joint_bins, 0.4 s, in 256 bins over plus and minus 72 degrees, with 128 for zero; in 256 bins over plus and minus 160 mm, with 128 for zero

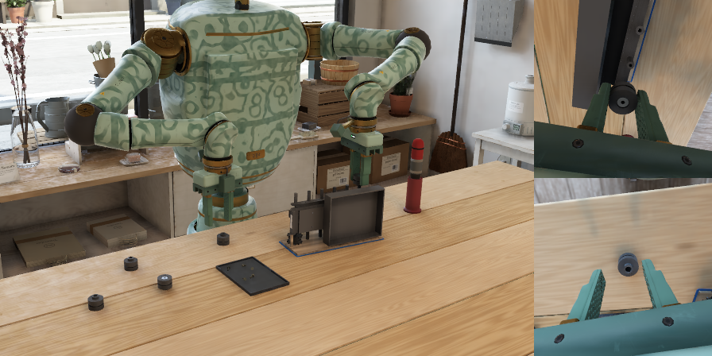R joints 59 58 -76 130 94 -106 97, 347 -230 63, 0 0 -100, -12 99 0, 46. L joints 103 25 -107 99 117 -88 2, 478 89 143, 1 0 -100, -99 13 -1, 30. Torso joints 296. Base. Camera 1655 -979 680, -78 53 -32, 56 83 1

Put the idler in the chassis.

128 128 128 128 128 128 128 106 127 128 128 128 126 129 128 46 128 128 128 128
